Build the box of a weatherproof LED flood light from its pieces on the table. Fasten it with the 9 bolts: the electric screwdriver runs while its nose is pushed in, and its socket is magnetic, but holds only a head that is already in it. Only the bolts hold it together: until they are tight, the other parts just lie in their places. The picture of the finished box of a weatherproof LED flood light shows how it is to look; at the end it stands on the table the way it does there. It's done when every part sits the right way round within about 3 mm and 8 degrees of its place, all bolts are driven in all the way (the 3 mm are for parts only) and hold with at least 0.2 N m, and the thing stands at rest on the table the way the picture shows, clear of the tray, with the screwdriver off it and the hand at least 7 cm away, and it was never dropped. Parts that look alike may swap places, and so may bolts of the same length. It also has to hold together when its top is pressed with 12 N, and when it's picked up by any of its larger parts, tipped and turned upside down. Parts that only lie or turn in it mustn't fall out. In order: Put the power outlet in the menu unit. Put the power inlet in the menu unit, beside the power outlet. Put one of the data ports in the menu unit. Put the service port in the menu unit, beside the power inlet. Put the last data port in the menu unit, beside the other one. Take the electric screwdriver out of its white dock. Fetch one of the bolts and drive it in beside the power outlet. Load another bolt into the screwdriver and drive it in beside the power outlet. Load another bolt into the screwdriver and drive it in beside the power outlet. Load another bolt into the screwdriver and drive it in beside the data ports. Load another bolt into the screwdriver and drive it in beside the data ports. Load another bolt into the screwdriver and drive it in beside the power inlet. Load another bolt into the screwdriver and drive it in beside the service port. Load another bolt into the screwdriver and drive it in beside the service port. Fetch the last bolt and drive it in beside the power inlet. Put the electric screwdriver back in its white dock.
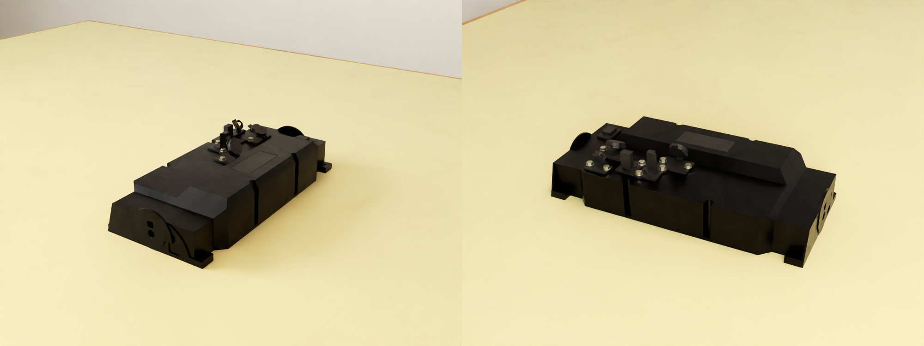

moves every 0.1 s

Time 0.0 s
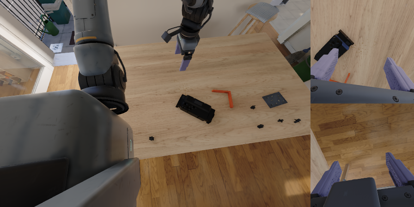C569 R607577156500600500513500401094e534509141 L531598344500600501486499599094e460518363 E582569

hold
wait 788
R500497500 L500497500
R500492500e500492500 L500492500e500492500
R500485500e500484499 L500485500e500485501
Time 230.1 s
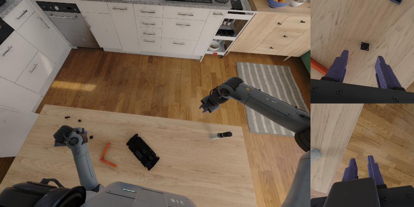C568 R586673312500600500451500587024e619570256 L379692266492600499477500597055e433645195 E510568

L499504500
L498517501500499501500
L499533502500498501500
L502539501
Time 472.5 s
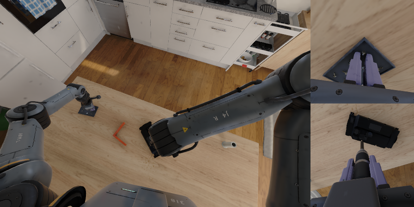C568 R510649258500600499415500552030e570541277 L367716326481598491537499407011e383600276 E510568

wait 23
L500500500500500500497
L500500500500500500504
hold
hold
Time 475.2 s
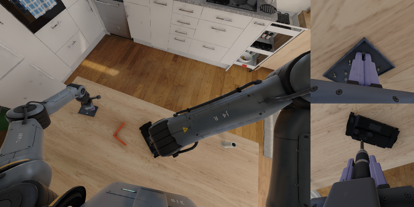C568 R510649258500600499415500552030e570541277 L367716326481598491537499407005e383600276 E510568

L500500500500500500497
hold
hold
hold
hold
L500500500500500500504
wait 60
R501500500500501501500
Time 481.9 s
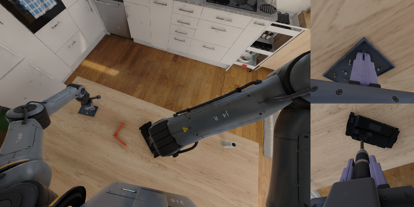C568 R510649258500600499415500552030e570541277 L367716326481598491537499407002e383600276 E510568

R502501502499501503500 L500498500
R504503505498501506500 L500495500
R508507510495501512500 L501490500
R511510514492502517500 L505486498500500498500
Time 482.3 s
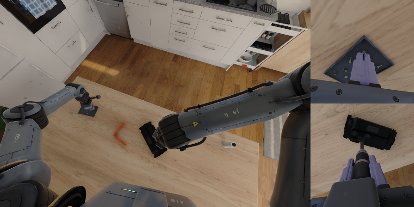C568 R512651260489599495416493554030e582545276 L367714326480598492537499407002e381599276 E510568

R514513518489503523500e578534473 L512484494501500495500
R516515520487503527500 L521484490501501491500
R518515521487503527500 L532488485501502487500
R518514521488503525500 L541492481502502484500
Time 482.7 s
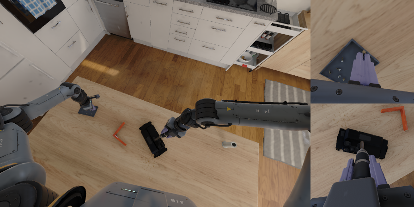C568 R513654266454586479424474560030e608558259 L371704319493600493535496406002e367590266 E510568

R516512518490502522500 L545496477503502481500
R513509515492502518500 L546497474503502480500
R509506511494502513500 L547496474503502480500
R506504506496501508500 L547495475503502481500
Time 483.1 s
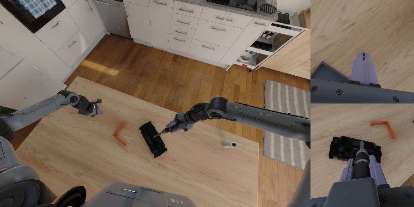C568 R518658272431566471435463566030e616569251 L390702308520598498530492405002e359586255 E510568

R503502503 L546495476503502481500
L546495476504502480500
L547495477504502480500
L548496477504501480500
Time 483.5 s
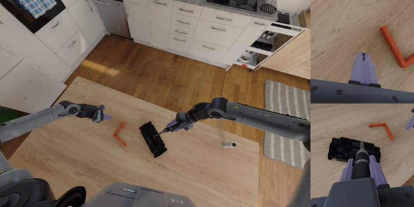C568 R519659273430564470436462567030e617570251 L410700298547588502525489404002e356585248 E510568

L547496477505501481500
L546496476505502481500
L547494475505501481500
L548493476505501480500
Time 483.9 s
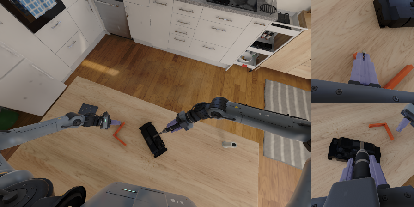C568 R519659273430564470436462567030e617570251 L431698287570572506520490402002e355588245 E510568

L546493476505501481500e505515500
L544494477505501481500
L545494477506501481500
L545495475506500481500
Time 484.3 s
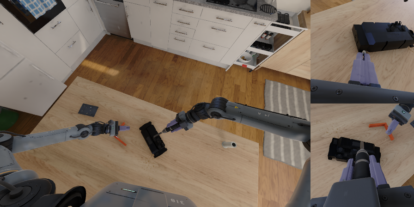C568 R524662276430564470436462567030e622573254 L456699280587548510515492401002e363599248 E510568

L545494474506500482500
L544493475505500482500
L543492477505500482500
L542492479505500483500
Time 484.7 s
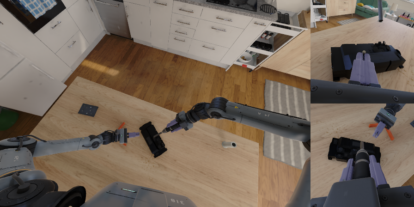C568 R524662276430564470436462567030e622573254 L476696269597521512513497401002e370614246 E510568

L537494483504499486500
L531496488503499490500
L521498494502500494500
L512500499
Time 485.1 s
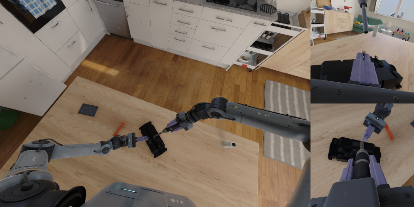C568 R525662276430564470436462567030e622573254 L490694264599505514514499401002e378625244 E510568

hold
hold
hold
hold
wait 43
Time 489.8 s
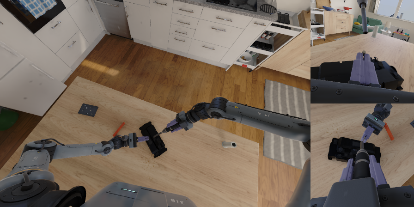C568 R524662276430564470436462567030e622573254 L491694264599505514514499401002e379625244 E510568

R498499499501500499500 L500500499500499501500
R494498497503499496500 L500501498499497503500
R488496495506498491500e489486512 L499501497498494507500
R482495492508497485500 L498501497497490512500e490491496
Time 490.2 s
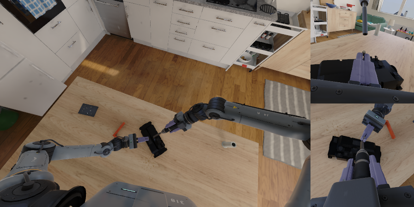C568 R522662275435571472433464564030e620571256 L491694263598510518518499402002e378624243 E510568

R476494490511496480500e468475529 L497502496495488515500
R472492486514494475500 L496502494494486516500e488496491
R471488489515494474500e432462541 L499501495495486515500
R473491487513494475500 L502504496496488513500
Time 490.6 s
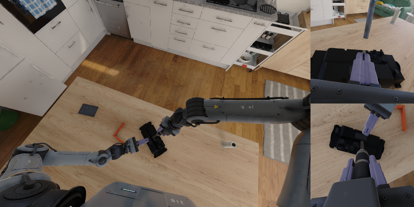C568 R511659270466593485418479553030e599558271 L490695261587534535538498407002e374622240 E510568

R476488490512494478500 L507503501497491510500
R480490492510495481500 L512505505498494506500
R486492495507497486500 L516505507499497503500
R491495496504498491500 L517505509
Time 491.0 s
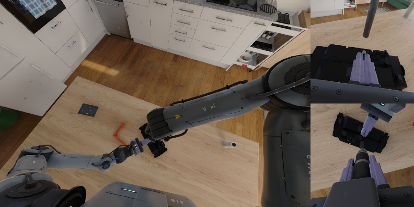C568 R496651263495600498411496545030e562544276 L489694259580544542547500412002e372623235 E510568

R496498498502499495500 L514503509
L508502505
L503502502
hold
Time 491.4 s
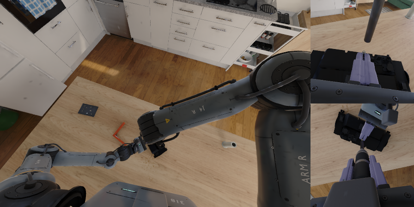C568 R495651263499600500410499544030e557543276 L493695262579544542547500412002e375625236 E510568

hold
hold
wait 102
L500496500
L500487500500501500500
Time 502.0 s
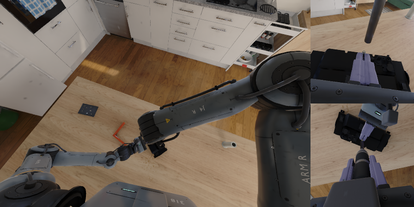C568 R495651263499600500410499544030e557543276 L493695262580544542547500412002e374625236 E510568

L500480500500502500500
L500482500500502500500
L500490500
hold
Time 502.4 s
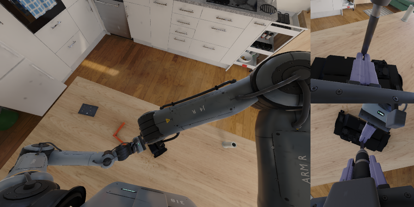C568 R495651263499600500410499544030e557543276 L493688261580544540545500411002e372622238 E510568

hold
L500500500
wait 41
L500500500500500500514
L500500500500500500509
hold
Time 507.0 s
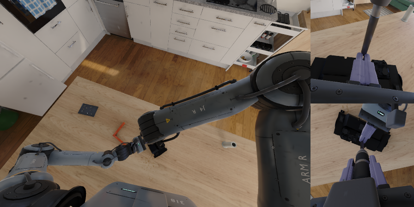C568 R495651263499600500410499544030e557543276 L493688261580544540545500411003e372622238 E510568

hold
hold
L499500499
L496500498
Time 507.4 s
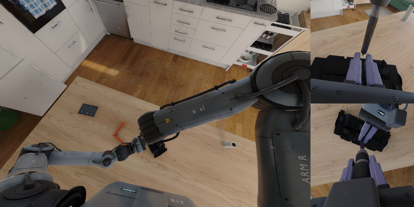C568 R495651263499600500410499544030e557543276 L493688261580544540545500411011e372622237 E510568

L490500497
L482500495498499500500
R499501500 L474501497493498499500
R499503500 L467502503488496499500
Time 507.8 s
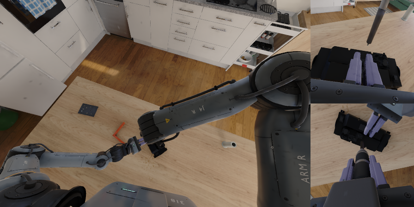C568 R495651263499600500410499544030e557543276 L486688260580545539546495412011e367617236 E510568

R499506501499500500500 L462503511484493499500
R500511502 L460505517479490499500
R500515502 L458506521477489499500
R500518502499500500500 L457506522477488499500
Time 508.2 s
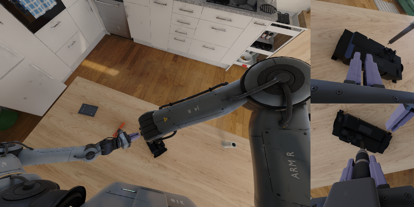C568 R495657263499600499410500544030e556547277 L466690267575557534559466427011e358603237 E510568

R500518502 L456506523477487500500
R500517502499500500500e495509502 L456507523477486500500
R500512501 L456507523477485501500
R501507500 L457507522478485501500
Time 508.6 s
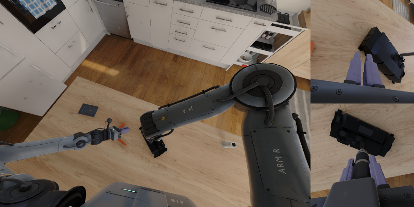C568 R501667267499600497410501544030e560555281 L452696281567568528572446457011e359594241 E510568

R500503500 L457506522479485501500
L457506521479484502500
L456506521479483503500
L457506521480482503500
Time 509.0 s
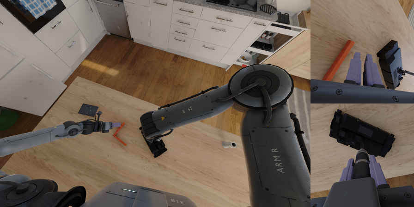C568 R500668267499600497410500544030e560555282 L433699290559578521580441495011e357586242 E510568

L456507521481482503500
L456507521482482504500
L457506521482481505500
L457506520482480505500
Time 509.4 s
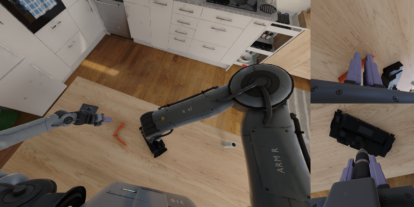C568 R501668267499600497410500544030e560555282 L413701299549586514579449534011e357585244 E510568

L457505520483480505500
L456504518484480506500
L457504519485480507500
L456504521486479507500
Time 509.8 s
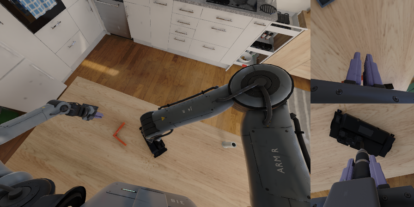C568 R500668267499600497410500544030e560555282 L394703308538592506567468567011e359588247 E510568

L457505521487478507500
L457506521487478508500
L459507520488480509500
L461508518489481508500
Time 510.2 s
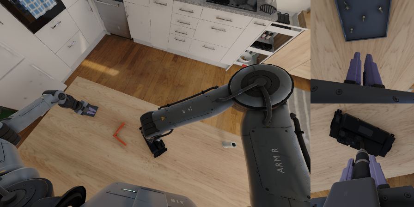C568 R501668267499600498410500544030e559555282 L376705317527596499543489590011e365595256 E510568

L468510514491484507500
L478512511494489506500
L487512507497494504500
L495509504499497502500
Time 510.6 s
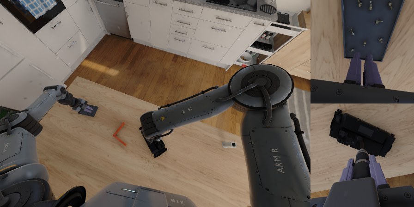C568 R501668267499600497410501544030e559555282 L367710321521598495529499596011e375602267 E510568

L498505502
hold
hold
hold
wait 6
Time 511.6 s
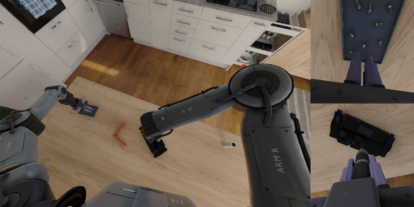C568 R501668267499600497410500544030e560555282 L367711321521598495528499596011e376602268 E510568

hold
hold
hold
hold
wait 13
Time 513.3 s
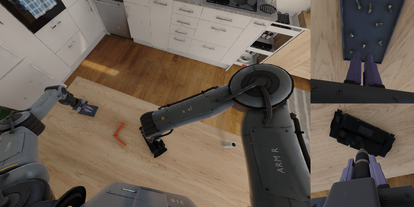C568 R501668267499600497410500544030e560555282 L367711321521598495528499596011e376602268 E510568

hold
hold
hold
hold
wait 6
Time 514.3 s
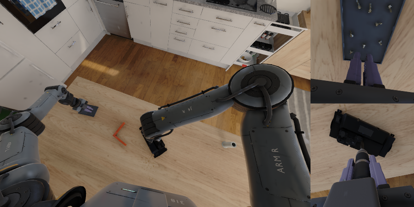C568 R501668267499600497410500544030e560555282 L367711321521598495528499596011e376602268 E510568

hold
hold
hold
hold
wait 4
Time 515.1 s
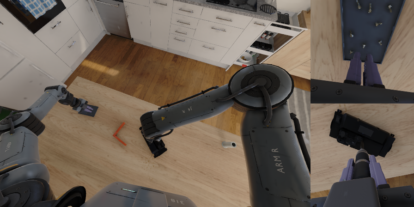C568 R501668267499600497410500544030e560555282 L367711321521598495528499596011e376602268 E510568

hold
hold
hold
hold
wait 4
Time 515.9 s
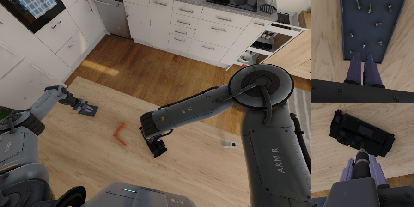C568 R501668267499600497410500544030e560555282 L367711321521598495528499596011e376602268 E510568

hold
hold
hold
L500501500
L499504501500500501500
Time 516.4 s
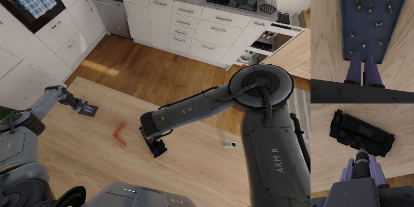C568 R500668267499600497410500544030e560555282 L367711321520598495528499596011e376603268 E510568

L498512501500500504500
L499517501500500505500
L500513500500500504500
L499505500
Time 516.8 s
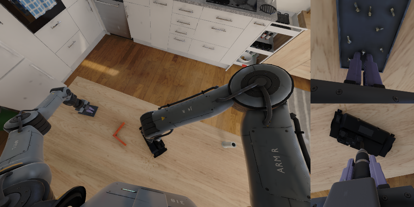C568 R501668267499600497410501544030e559555282 L366717321515599495528501596011e379605270 E510568

hold
hold
hold
hold
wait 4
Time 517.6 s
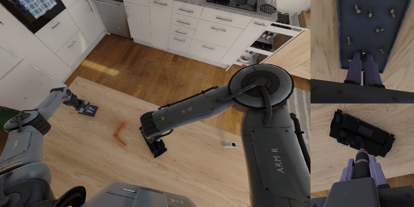C568 R501668267499600497410500544030e560555282 L366717321515599495528501596011e379606269 E510568

hold
hold
hold
hold
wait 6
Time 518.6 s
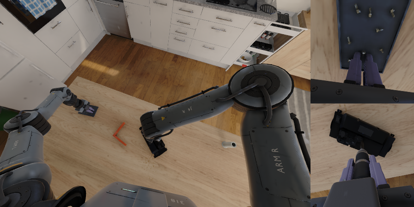C568 R501668267499600497410500544030e560555282 L366717321515599495528501596011e379606269 E510568

hold
hold
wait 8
L500501500
L500502500500500500497
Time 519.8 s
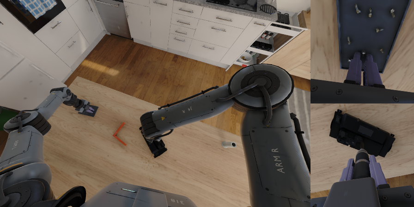C568 R500668267499600497410500544030e560555282 L366717321515599495528501596011e379606269 E510568

L500502500500500500497
L500502499500500500497
L500502499500500500497
hold
L500502499500500500497
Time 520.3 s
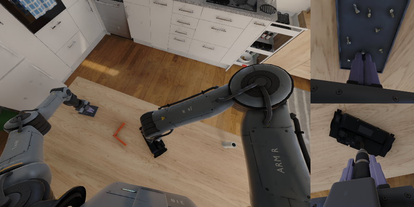C568 R500668267499600497410500544030e560555282 L366717321515599495528500596005e379606269 E510568

hold
hold
hold
hold
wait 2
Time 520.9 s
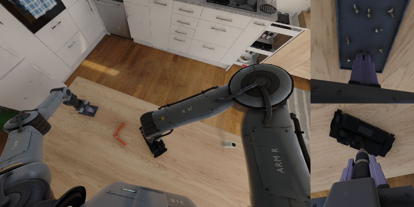C568 R500668267499600497410500544030e560555282 L366717322515599495528500596002e379606269 E510568

hold
hold
hold
hold
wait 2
